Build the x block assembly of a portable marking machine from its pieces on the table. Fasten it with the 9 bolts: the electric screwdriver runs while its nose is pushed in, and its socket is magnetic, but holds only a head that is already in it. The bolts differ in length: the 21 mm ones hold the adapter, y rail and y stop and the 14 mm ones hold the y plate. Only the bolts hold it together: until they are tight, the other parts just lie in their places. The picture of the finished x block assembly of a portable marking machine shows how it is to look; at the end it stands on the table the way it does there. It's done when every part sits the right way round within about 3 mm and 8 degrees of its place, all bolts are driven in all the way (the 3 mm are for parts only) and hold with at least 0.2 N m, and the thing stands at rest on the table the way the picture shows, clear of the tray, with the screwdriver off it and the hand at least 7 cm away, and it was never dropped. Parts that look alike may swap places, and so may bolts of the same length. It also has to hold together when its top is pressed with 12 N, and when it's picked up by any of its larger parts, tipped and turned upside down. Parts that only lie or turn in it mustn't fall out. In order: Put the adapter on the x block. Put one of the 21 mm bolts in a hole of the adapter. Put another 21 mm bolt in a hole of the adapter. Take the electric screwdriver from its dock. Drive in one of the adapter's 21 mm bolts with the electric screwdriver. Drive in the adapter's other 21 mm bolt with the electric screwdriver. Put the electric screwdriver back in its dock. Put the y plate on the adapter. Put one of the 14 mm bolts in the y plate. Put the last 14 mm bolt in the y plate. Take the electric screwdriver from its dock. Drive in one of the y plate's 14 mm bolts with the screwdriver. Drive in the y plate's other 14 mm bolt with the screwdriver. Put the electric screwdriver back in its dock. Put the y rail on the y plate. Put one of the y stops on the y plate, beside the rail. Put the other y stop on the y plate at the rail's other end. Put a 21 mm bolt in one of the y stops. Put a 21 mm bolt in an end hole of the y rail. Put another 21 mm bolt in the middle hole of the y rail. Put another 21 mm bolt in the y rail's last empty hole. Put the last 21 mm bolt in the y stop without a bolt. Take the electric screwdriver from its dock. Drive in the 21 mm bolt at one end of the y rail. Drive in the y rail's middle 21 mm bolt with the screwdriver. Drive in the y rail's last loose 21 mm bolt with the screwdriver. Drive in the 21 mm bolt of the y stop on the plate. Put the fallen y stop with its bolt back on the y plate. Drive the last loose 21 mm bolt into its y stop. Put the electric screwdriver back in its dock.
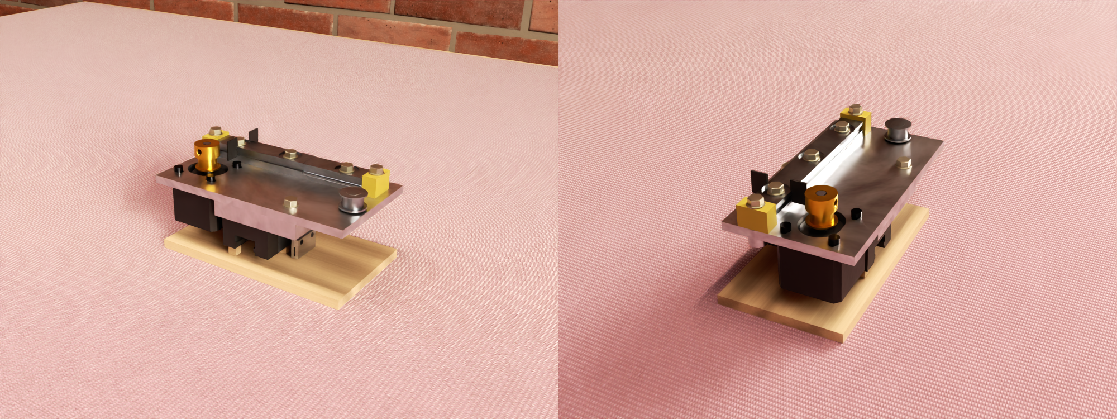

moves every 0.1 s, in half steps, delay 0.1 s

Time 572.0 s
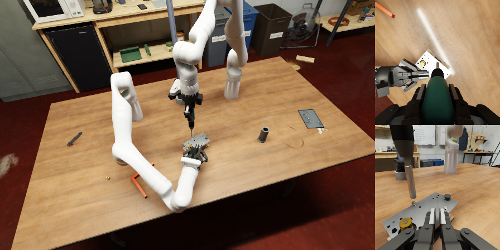C550 R503720394527518595596499472007e420683365 L494676409499600499526501597036e535570472

hold
hold
hold
hold
hold
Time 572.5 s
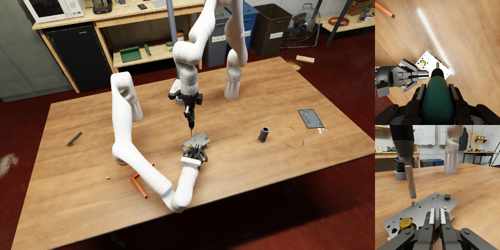C550 R503720394527518595596499472007e420683365 L494676409499600499526501597036e535570472

hold
hold
hold
hold
hold
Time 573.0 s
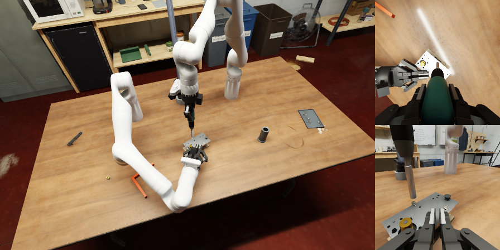C550 R503720394527518595596499472007e420683365 L494676409499600499526501597036e535570472

hold
hold
hold
hold
hold
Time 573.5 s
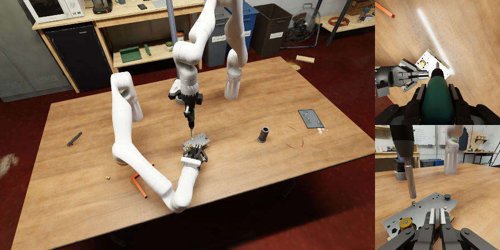C550 R503720394527518595596499472007e420683365 L494676409499600499526501597036e535570472

hold
hold
hold
hold
hold
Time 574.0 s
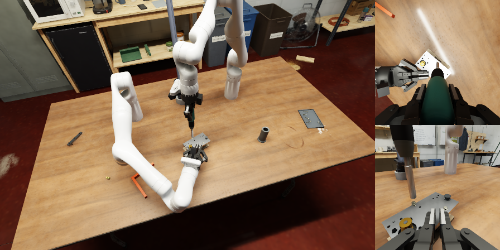C550 R503720394527518595596499472007e420683365 L494676409499600499526501597036e535570472

hold
hold
hold
hold
hold
L500500500
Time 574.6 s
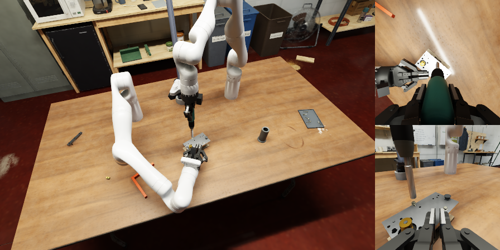C550 R503720394527518595596499472007e420683365 L494676409499600499526501597036e535570472

L500504500
L500506500
L498508500
L498508500
L498506500
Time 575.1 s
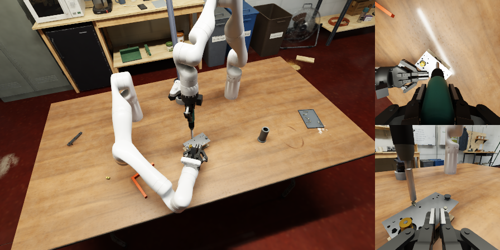C550 R503720394527518595596499472007e420683365 L494678409499600499526501597036e535571471

L500502500
L500500500
hold
hold
hold
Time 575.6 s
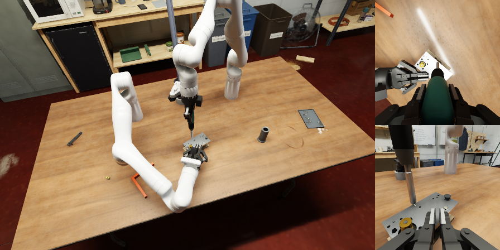C550 R503720394527518595596499472007e420683365 L493679409499600500526501597036e534571471

hold
hold
L500500498
L500504498
L500508500
L500510502
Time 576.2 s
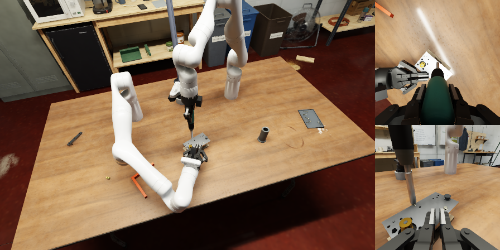C550 R503720394527518595596499472007e420683365 L493679409499600500526501597036e534571470

L500508502
L500506498
L500510500
L500510500
L500510500
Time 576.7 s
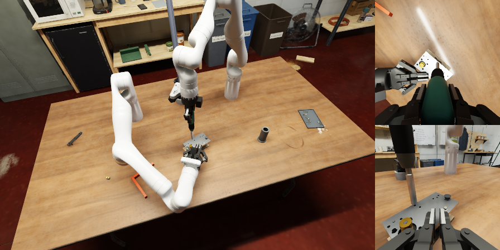C550 R503720394527518595596499472007e420683365 L494680409499600500526501597036e534571470

L498510500
hold
L500512500
hold
hold
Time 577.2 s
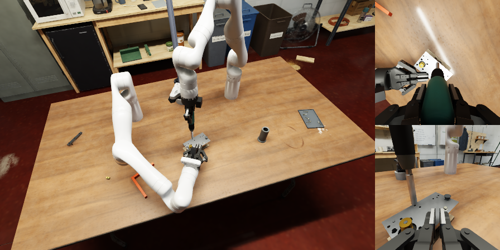C550 R503720394527518595596499472007e420683365 L494681409500600500526500597036e534571470

hold
hold
hold
hold
hold
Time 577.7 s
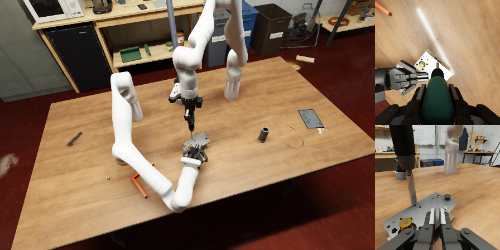C550 R503720394527518595596499472007e420683365 L494681409499600500526500597036e534571470

L498510500
L498512500
L500512500
L500512500
L500512500
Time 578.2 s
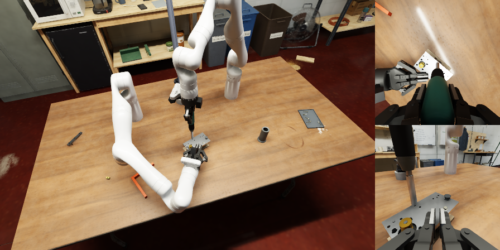C550 R503720394527518595596499472007e420683365 L494681409500600500526500597036e534571470

L500514500
hold
L502514502
hold
hold
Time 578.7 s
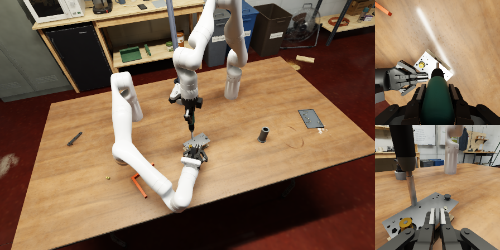C550 R503720394527518595596499472007e421683365 L494681409499600500526501597036e534571470

hold
hold
hold
hold
hold
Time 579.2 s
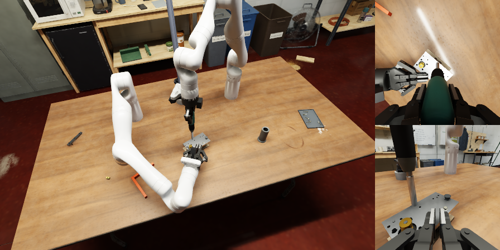C550 R503720394527518595596499472007e420683365 L494682409499600500526501597036e534571470

L500512500
hold
L500514500
hold
hold
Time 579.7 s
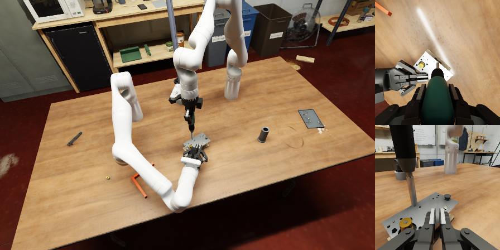C550 R503720394527518595596499472007e421683365 L494682409499600500526500597036e534571470

hold
hold
hold
hold
hold
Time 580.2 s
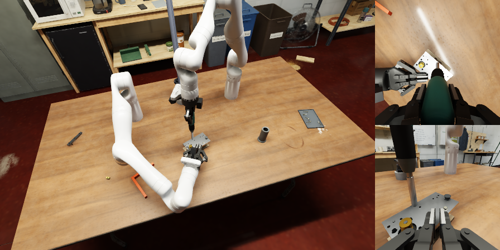C550 R503720394527518595596499472007e421683365 L494682409499600500525500597036e534571470

hold
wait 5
L500514500
hold
hold
hold
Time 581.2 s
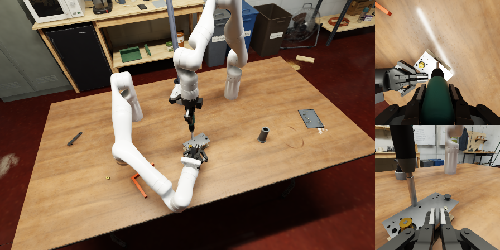C550 R503720394527518595596499472007e421683365 L494682409499600500526500597036e534571470

hold
Le489502504
hold
hold
hold
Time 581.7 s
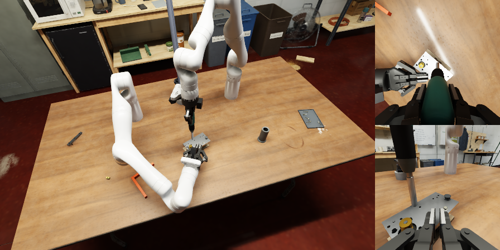C550 R503720394527518595596499472007e421683365 L494682409499600500526500597036e533572470

hold
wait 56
L500510502
L500504502
L500492500
L502480500
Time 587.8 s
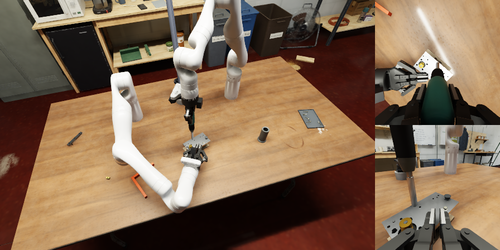C550 R503720394527518595596499473007e421683365 L494681409499600499526501597036e533571471

L508464501
L514442501500496500500
L526438499500490500500
L543446502502486500500
R500508502 L563448501500482500500
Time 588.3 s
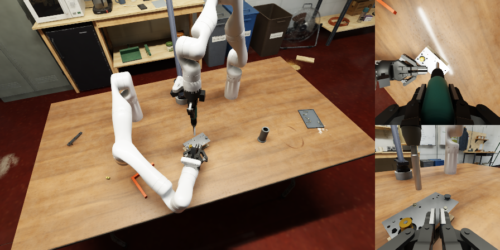C550 R503720394527518595596499473007e421683365 L498671409499600499521501598036e536569474

R500504500498500500504 L578456502500476500500
R500496500 L590462504500472500500
R497488496 L592464504500472500500
R495476493 L592470504502472500500
R496466487 L592472504502472500500
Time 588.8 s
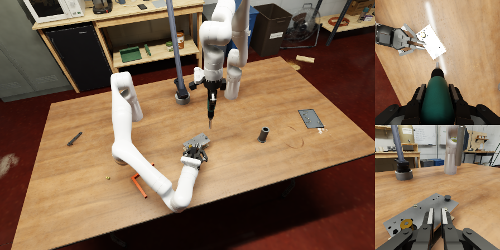C550 R502718394527518595596499473011e420682365 L520660410499600499499501600036e547564482

R491460483 L594476503500472500500
R482458481498500500521 L594478505500472500500
R467456484494500503500 L596482503500470498500
R452460492492500503500e439460491 L596484501500470498500
R435468500489500504500 L594488501500472500500
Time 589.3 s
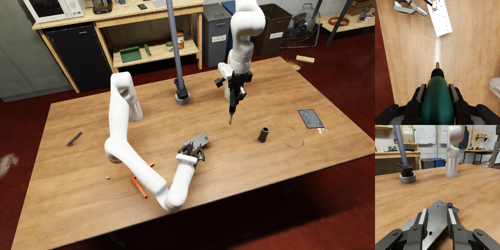C550 R497708390527522594596500473032e416674363 L545655412499600499472501596036e554562489

R420476506485500505500 L594498501500472500500
R408478510481500506500 L592504504500470500500
R405482513481500506500 L594508503500470498500
R405484513481500506500 L596510501500472498500
R404488511481500506500e405444523 L595514499500472500500
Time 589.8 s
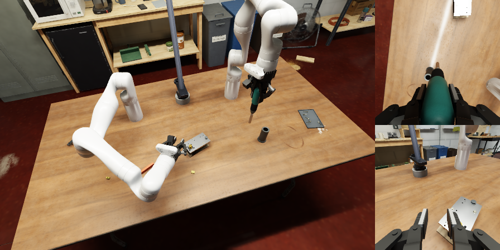C550 R475701392526537589596499472032e391659363 L570656412499600499448501585036e558561490

R402490509479500508500 L586518501500474500500
R400490508479500508500 L574522503500476498500
R402490509481498506500 L556524504500482498500
R403494513481498506500e418452543 L541526505500486500500
R406496517481498507500 L525526502500492500500
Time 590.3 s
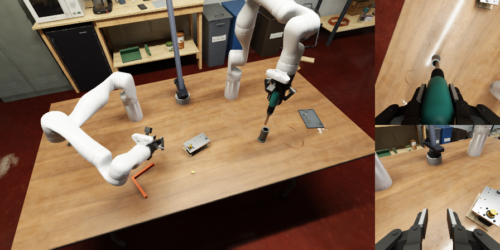C550 R449699395524554581596499472032e367644371 L590662413500600499431501573036e561562485

R403496515481500507500 L510524500
R403500515481500507500 L504516499
R401502514479500508500 L500510502
R402502511481500506500
R402500509481502506500e430466576
